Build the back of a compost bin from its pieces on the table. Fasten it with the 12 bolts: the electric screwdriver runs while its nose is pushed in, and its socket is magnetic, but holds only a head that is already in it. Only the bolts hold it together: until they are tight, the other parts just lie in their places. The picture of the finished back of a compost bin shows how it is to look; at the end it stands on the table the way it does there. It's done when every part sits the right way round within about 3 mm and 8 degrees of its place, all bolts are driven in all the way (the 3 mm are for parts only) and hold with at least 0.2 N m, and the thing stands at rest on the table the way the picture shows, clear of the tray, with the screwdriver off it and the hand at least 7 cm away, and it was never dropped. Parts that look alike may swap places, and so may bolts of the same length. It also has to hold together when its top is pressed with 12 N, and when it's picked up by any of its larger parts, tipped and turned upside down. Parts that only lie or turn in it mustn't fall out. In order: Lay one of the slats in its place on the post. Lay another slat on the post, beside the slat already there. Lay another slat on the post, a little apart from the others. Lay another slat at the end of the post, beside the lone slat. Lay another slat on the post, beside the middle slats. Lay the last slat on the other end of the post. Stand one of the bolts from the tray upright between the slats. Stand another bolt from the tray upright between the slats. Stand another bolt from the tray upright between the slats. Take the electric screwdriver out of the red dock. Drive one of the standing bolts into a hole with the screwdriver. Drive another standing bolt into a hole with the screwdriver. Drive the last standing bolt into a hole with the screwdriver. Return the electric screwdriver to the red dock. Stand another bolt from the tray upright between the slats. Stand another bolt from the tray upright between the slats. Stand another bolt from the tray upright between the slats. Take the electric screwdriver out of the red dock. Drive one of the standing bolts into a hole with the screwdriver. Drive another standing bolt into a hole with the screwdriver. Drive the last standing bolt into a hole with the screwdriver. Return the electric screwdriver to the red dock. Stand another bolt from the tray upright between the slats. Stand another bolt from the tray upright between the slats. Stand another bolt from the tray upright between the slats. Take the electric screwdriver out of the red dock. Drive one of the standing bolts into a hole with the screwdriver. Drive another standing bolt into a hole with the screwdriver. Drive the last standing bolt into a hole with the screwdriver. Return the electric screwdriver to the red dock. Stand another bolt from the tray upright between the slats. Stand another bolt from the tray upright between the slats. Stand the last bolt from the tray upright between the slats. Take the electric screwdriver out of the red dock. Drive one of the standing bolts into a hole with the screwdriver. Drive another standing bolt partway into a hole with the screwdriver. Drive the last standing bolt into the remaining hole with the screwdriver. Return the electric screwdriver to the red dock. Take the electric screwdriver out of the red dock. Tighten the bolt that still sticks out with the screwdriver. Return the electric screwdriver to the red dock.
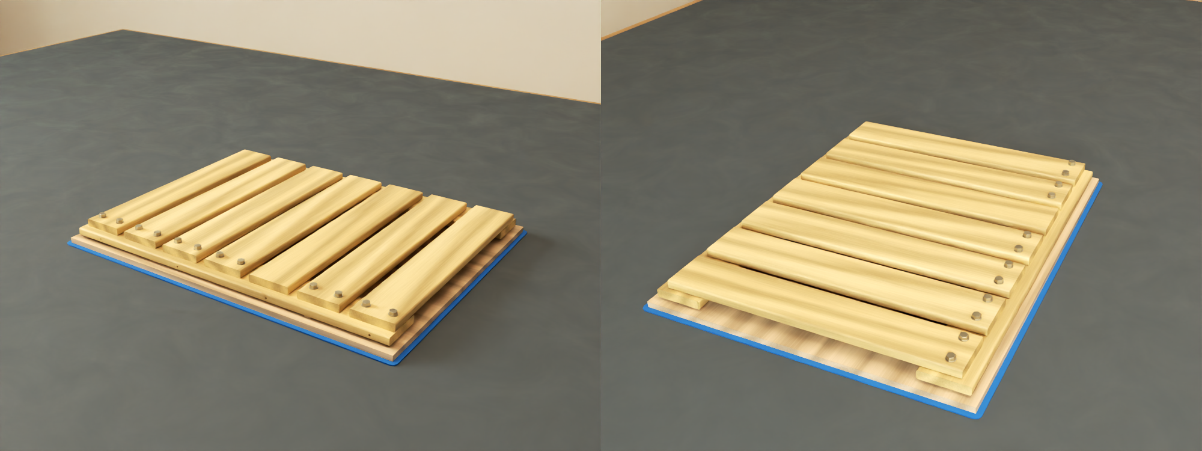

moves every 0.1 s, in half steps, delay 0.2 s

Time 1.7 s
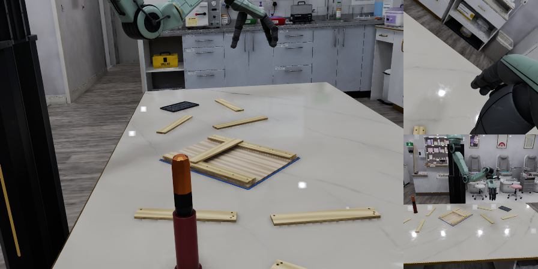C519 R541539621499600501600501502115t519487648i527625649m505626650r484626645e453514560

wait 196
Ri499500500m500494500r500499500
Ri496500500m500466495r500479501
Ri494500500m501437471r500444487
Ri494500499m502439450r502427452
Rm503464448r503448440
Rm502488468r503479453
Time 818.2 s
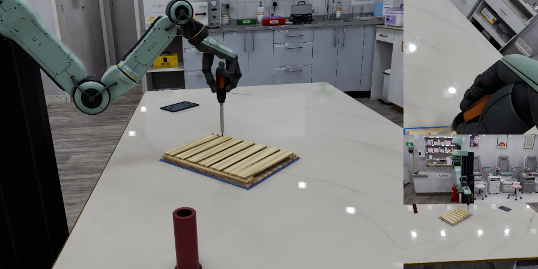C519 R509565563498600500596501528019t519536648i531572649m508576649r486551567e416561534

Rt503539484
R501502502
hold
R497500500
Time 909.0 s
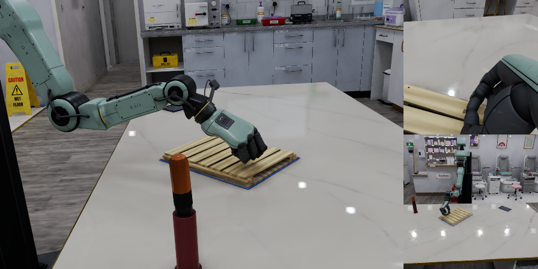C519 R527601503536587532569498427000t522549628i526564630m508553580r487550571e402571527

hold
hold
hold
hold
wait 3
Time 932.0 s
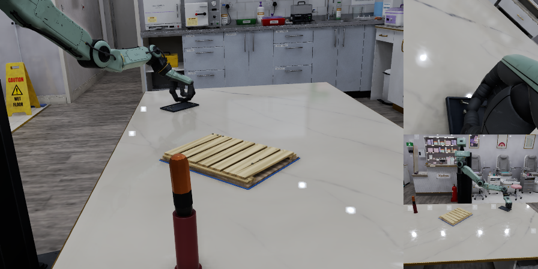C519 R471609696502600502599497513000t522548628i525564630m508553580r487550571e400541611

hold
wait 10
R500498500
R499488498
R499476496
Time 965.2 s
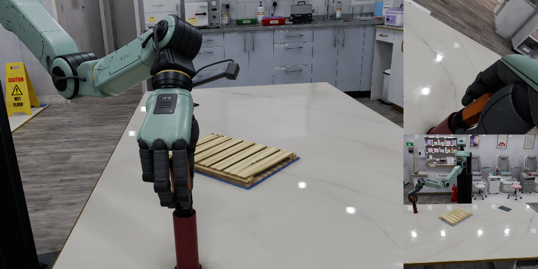C519 R488574400505600499478500402033t520529649i531580650m508582650r487549580e424539485

Rt500505500i500494500m500495500
Rt500505500i500499500m500495500
R500500500t500501500i500498500m500499500
Rt501515496i499491497m500493497r500500498
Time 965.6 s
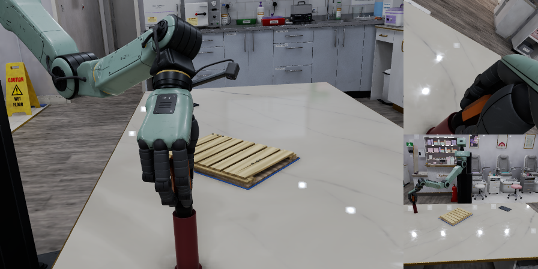C519 R488573400505600499478500403024t520533649i531576651m508577651r487549580e424539485

Rt503530489i497483494m499486493r500500496
Rt504540483i496479492m499481491
Rm499481491r500500496
Rt504538484i497478492m499480491r500500497
Rr500500497
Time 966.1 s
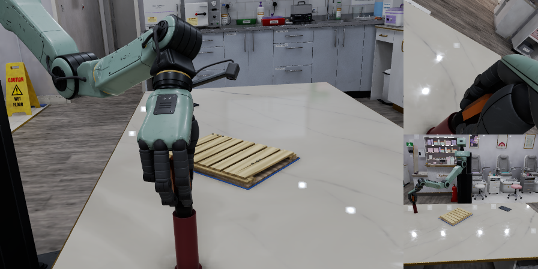C519 R488574400505600499478500402020t520536648i530574650m508576650r487549576e424539485

Rr500500497
Rr500501497
Rr500501497
Rr500501497
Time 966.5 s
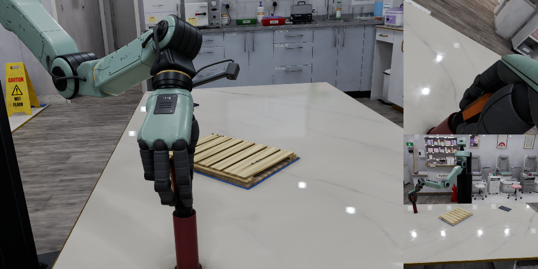C519 R488574400505600499478500403019t520536648i532573650m507575650r487549572e424539485

Rr500501497
Ri495478491
Rr500502499
hold
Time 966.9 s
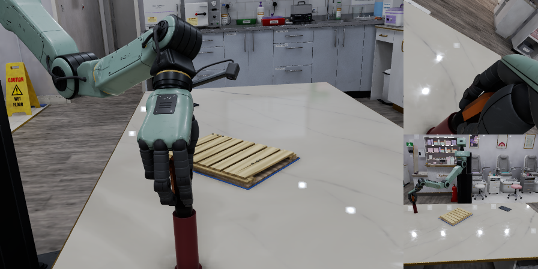C519 R488574400505600499478500403019t519537648i532573650m506575650r487550568e424539485

Rm501481491
hold
hold
Rt506538484
hold
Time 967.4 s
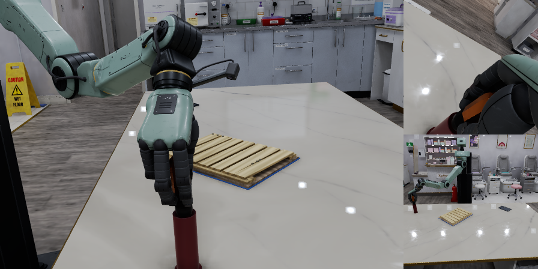C519 R488574400505600499478500403019t519536648i532573650m507575650r487552568e424539485

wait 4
R500498500
R500484500
R500464500
R502444499t507538484
R500434500
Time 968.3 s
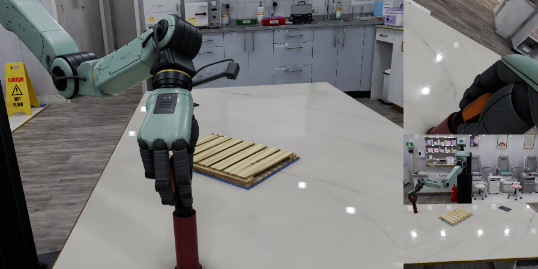C519 R488572400505600499478501403019t518536648i532573650m508575650r487552568e425538485

R499432498
R499432498i495477491
R500430500
R498432501
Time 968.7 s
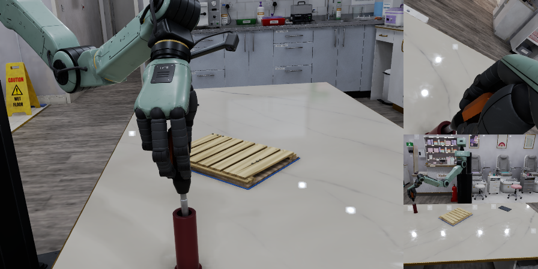C519 R488558400505600499478500403019t519536648i532573650m508575650r487552568e427532482

R500436503
R500446503i496477490
R507460515500496500500
R514476532500488500500
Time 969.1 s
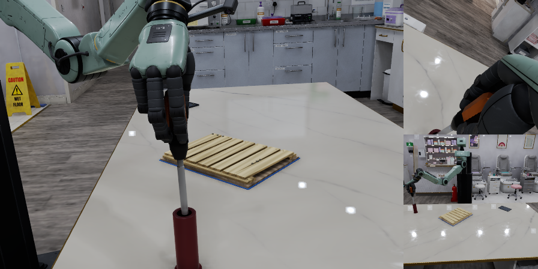C519 R488544400505600499478500402019t519536648i531574650m508575650r487552568e430527480

R524494557500480500500
R535508579500474500500
R538516589500470503500
R537520588500466503500
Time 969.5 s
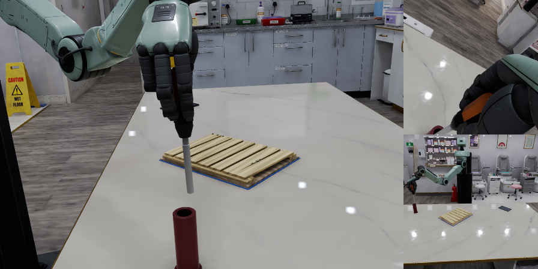C519 R492540409505600500489500401019t519536648i531573650m508575650r487552568e431531486

R535520589501466502500t508538483
R536518591503468500500
R539518591501468502500
R539520588500468500500t507538484
